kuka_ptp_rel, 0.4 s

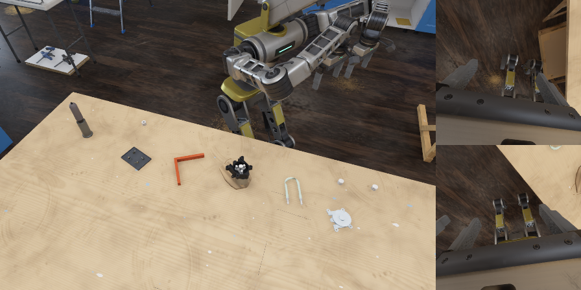R joints 107 17 -70 101 -68 110 -89, 340 -22 337, 0 0 -100, 0 -100 0, 110. L joints 122 55 -97 121 -65 97 -114, 340 203 282, 0 -1 -100, 0 -100 1, 110. Torso joints 356. Base. Camera 779 -886 1002, -51 40 -76, 62 78 -1

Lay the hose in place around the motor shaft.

R: PTP_REL {A1 -0.06, A2 2.99, A3 0.35, A4 2.40, A5 0.82, A6 0.34, A7 2.64}
L: PTP_REL {A1 -1.18, A2 -3.64, A3 0.62, A4 -2.19, A5 -0.25, A6 -0.82, A7 -1.60}
SET_base({forward -0.4, left 0.0, turn_left -5.52})
